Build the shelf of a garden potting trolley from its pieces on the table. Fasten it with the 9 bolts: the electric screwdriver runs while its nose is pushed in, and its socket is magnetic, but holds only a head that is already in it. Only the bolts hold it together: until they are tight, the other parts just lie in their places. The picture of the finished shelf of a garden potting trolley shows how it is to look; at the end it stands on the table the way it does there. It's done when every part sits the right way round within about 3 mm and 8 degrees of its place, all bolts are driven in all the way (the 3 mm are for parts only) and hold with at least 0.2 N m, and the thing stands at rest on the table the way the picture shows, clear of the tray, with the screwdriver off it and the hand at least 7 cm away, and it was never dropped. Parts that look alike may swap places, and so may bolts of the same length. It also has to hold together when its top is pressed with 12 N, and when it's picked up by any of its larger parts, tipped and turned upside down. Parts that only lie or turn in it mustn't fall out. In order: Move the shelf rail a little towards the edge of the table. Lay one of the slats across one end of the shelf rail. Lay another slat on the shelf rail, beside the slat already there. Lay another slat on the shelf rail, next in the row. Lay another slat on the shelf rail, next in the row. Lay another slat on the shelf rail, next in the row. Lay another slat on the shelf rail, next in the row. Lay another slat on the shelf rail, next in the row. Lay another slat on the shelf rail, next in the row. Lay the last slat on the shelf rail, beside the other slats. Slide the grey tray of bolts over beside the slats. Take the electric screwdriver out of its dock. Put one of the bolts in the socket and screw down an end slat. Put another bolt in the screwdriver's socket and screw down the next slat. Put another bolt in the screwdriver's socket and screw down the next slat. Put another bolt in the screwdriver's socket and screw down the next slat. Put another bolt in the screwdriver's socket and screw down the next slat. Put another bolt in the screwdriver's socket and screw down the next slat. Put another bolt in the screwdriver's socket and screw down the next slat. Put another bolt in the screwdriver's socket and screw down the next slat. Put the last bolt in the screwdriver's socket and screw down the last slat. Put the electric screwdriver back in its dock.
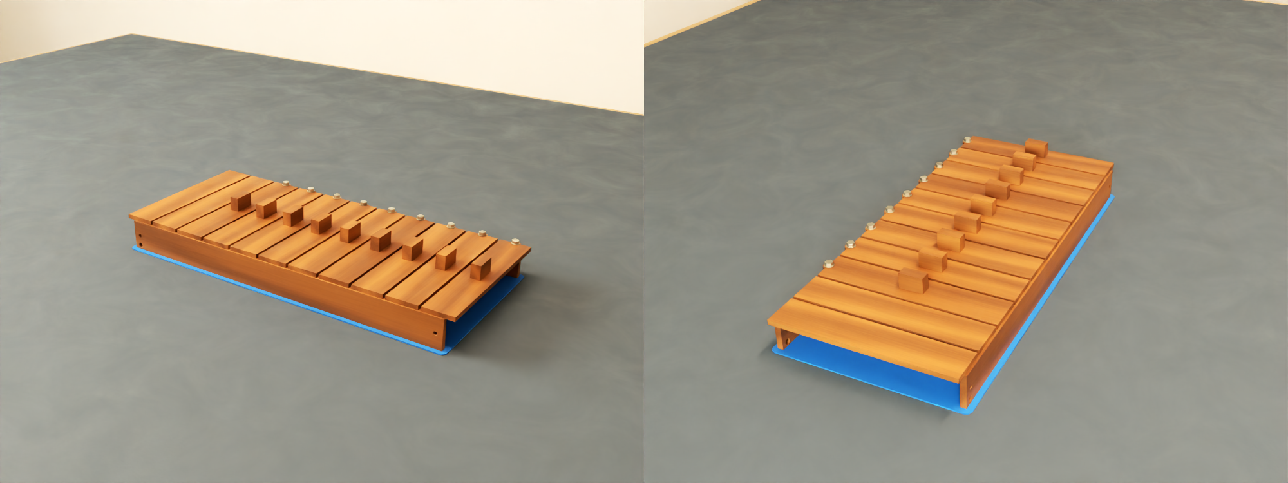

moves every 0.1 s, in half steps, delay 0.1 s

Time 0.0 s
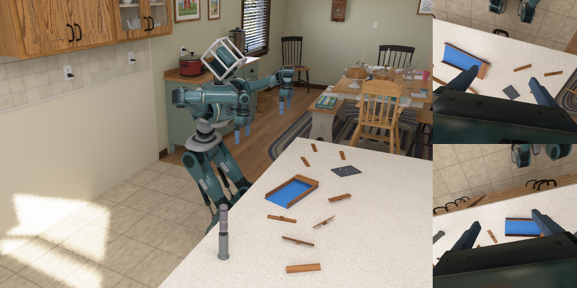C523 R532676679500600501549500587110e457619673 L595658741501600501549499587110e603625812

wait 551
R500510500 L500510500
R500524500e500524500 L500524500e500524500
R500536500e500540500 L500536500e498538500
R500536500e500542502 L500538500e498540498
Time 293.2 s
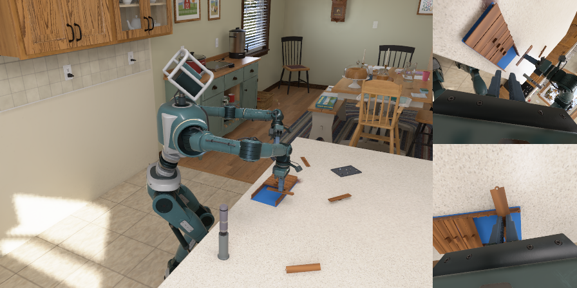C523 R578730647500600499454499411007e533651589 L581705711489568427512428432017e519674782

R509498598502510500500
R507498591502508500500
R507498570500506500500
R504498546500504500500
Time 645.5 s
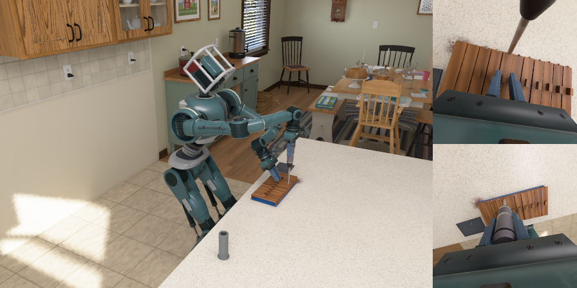C523 R592695674500600499445500417033e525647642 L581735682549581469446500416018e584694767

R507504496 L500506500
R505502497 L500510500
R502502500 L500510500
L500508500
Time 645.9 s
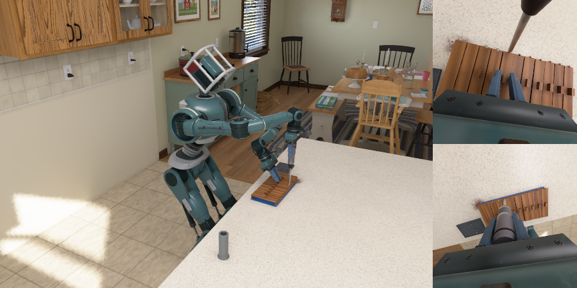C523 R594696673500600499445500417033e526647643 L581736682549581469446500416018e584694768

R500502500 L500508500
R500502500 L500506500
R500502500 L500504500
R500502500
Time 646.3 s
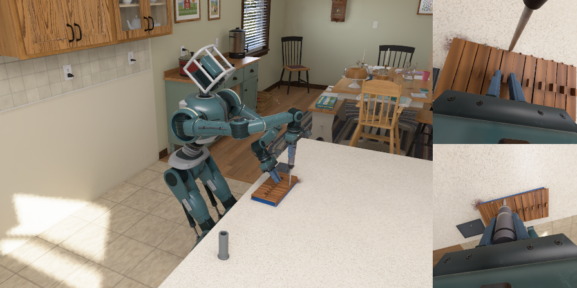C523 R594697673500600499445499417033e526648643 L581738682549581469446500416018e584695768

R500500500
hold
L498500500
hold
hold
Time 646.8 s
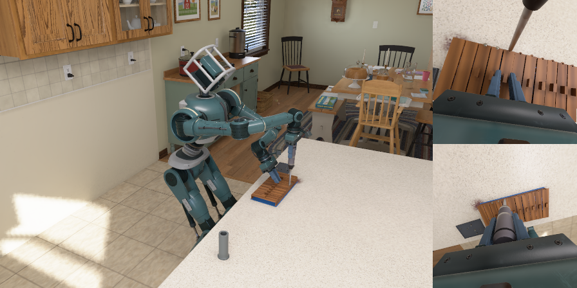C523 R594698673500600499445500417033e526648643 L581738682549581469446500416018e584695768

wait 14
R500500502
R500502502
R500504500
hold
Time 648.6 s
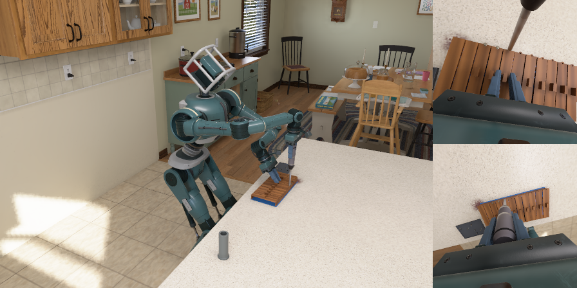C523 R594698674500600499445499417033e526648643 L581738682549581469446500416018e584695768

R498502500
R498502500
hold
R500500500
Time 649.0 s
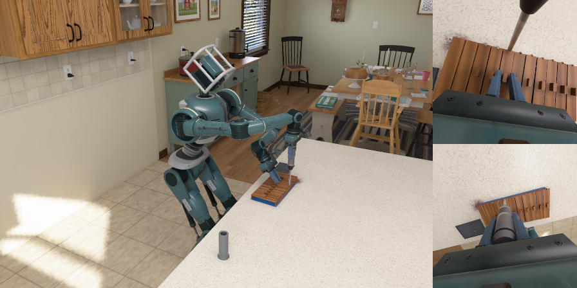C523 R594699674500600499445500417033e526649643 L581738682549581469446500416018e584695768

hold
hold
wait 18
R500502500 L500500500500500500482
R500504500
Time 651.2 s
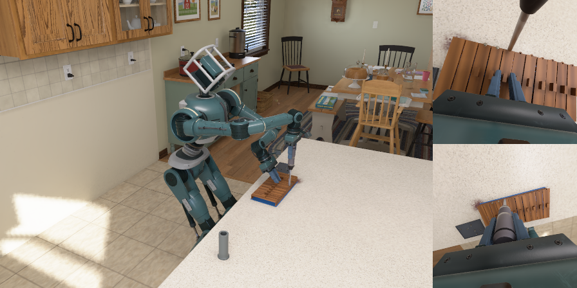C523 R594699674500600499445500417033e526649643 L581738682549581469446500416018e584695768

R500506500
hold
R500506500 L502502500
R500508500 L502506500
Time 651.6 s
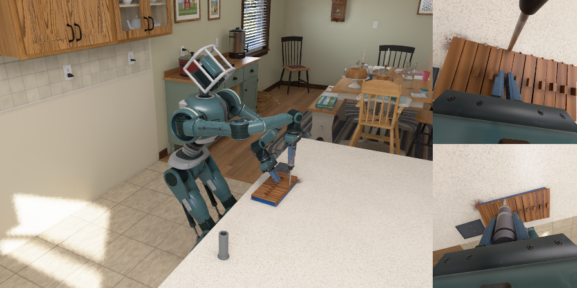C523 R594699674500600499445500417033e526649643 L581738682549581469446500416007e584695768

L502510500
hold
L502512500
hold
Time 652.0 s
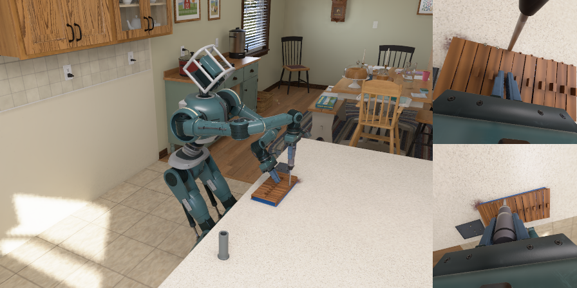C523 R594699674501600499445500417033e526649643 L581738682549581468446500416007e584695768

R502510498
hold
R500510500
R500510500
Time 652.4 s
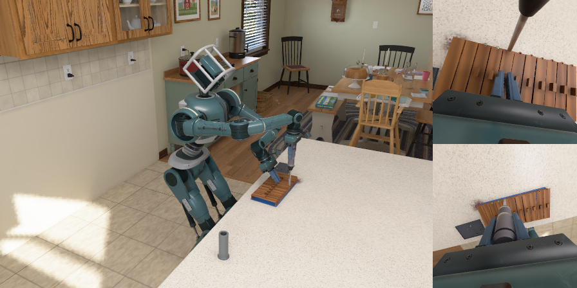C523 R594699674500600499445500417033e526649643 L581738682549581468446500416007e584695768

hold
hold
hold
hold
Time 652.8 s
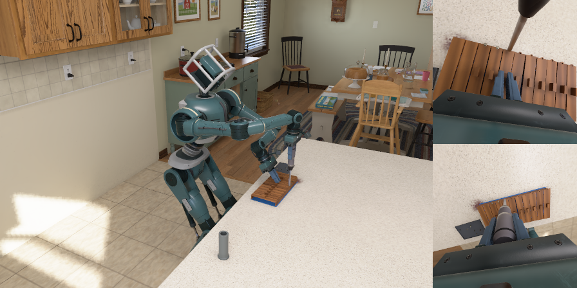C523 R594700674501600499445500417033e526649642 L581738682549581468446500416007e584695768

hold
hold
hold
hold
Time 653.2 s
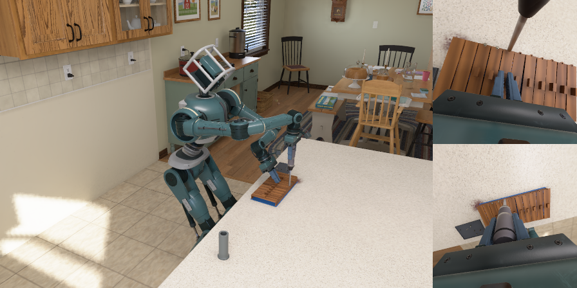C523 R594700674501600499445500417033e526649642 L581738681549581468446500416007e584695768

hold
hold
hold
L502514500
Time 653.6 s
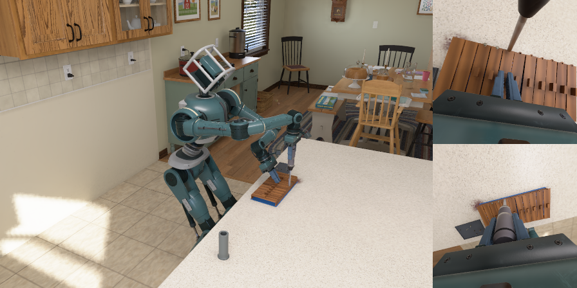C523 R594700674501600499445500417033e526649642 L581738681549581468446500416007e583695768

hold
R502510500
L502512502
hold
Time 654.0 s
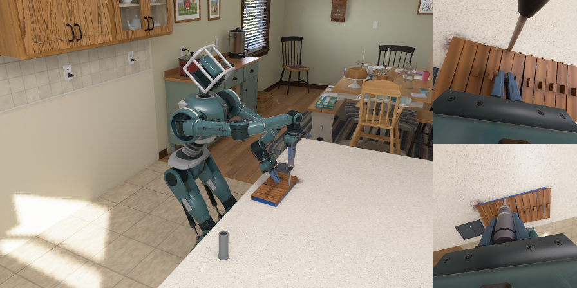C523 R594700674500600499445499417033e526649643 L581738681549581468446500416007e583696768

hold
hold
L500514500
hold
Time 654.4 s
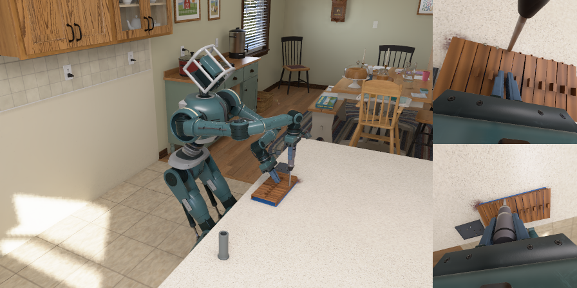C523 R594700674500600499445499417033e526649643 L581738681549581468446500416007e583696768

hold
hold
R500508498 L502512502
hold
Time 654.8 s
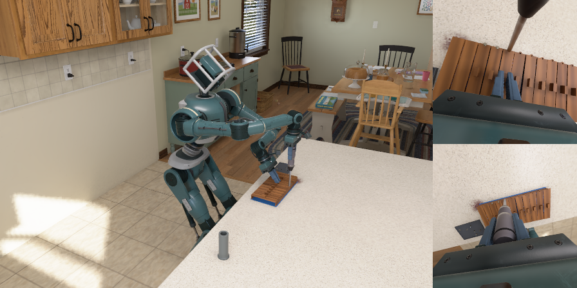C523 R594700674500600499445499417033e526649643 L581739681550581468446500416007e583696768

hold
R502508500 L500514502
hold
hold
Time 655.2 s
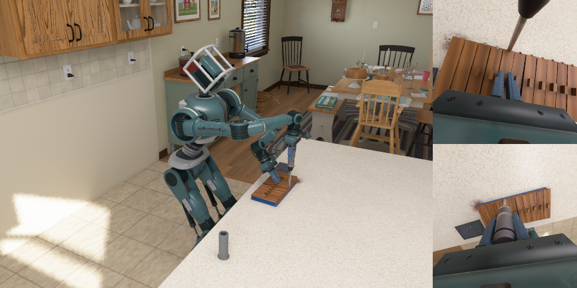C523 R594700674500600499445500417033e526650642 L581739681549581468446499416007e583696768

R500510500
hold
hold
hold
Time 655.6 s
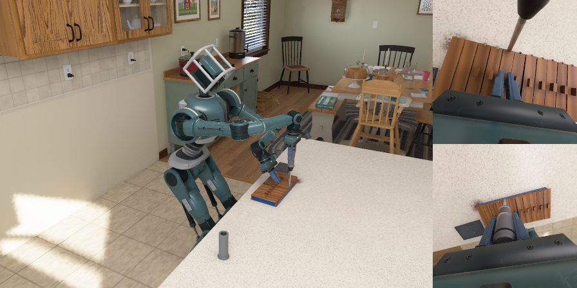C523 R594700674501600499445500416032e526650642 L581739681549581468446499416007e583696768

hold
hold
hold
L500512502
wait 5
Re500512498 Le446586516
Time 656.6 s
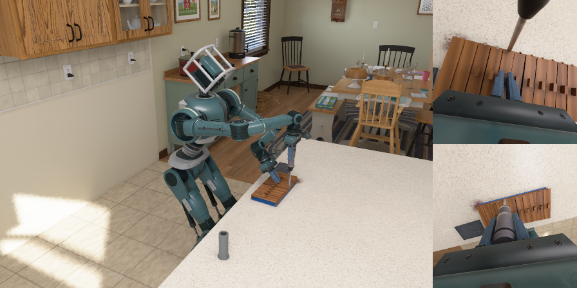C523 R594700674501600499445500417033e526650642 L581739681549581468446499416007e583696768

hold
hold
hold
hold
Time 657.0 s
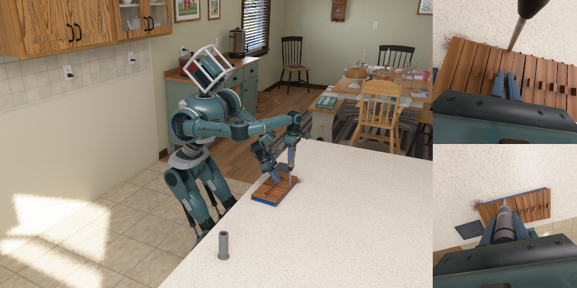C523 R594700674501600499445500417033e526651642 L581739681549581468446499416007e577706770

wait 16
R502506498
R502502498
R500496498
R500488500
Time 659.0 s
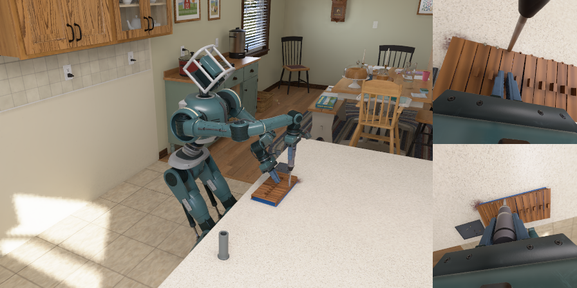C523 R594700674500600499445500417033e526651642 L581739681549581468446499416007e577706770

R500474500
R500456500 L500514500502500502515
R500460500 L500510500502500502511
R502472500 L500506500e506490501
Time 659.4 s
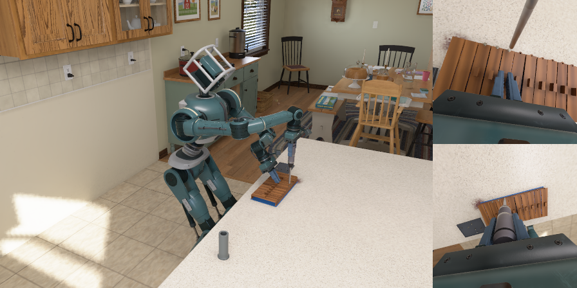C523 R594694674500600499445499417033e526648643 L581739681549581468446499416011e577706769

R504484499 L503504503
L503502503e513482501
hold
hold
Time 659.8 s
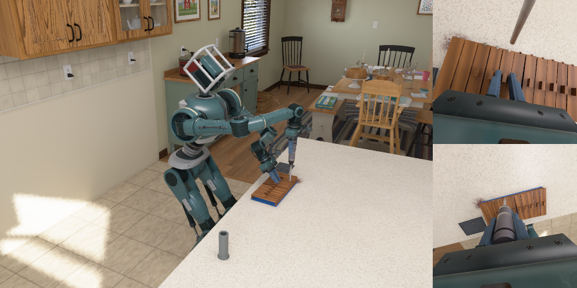C523 R594692674500600499445499417033e526646644 L581739681549581468446500416018e578704769

L498496500e506494499
L495488503500500500496e512486497
L491472504e518472496
L488456509500500500495e523460493
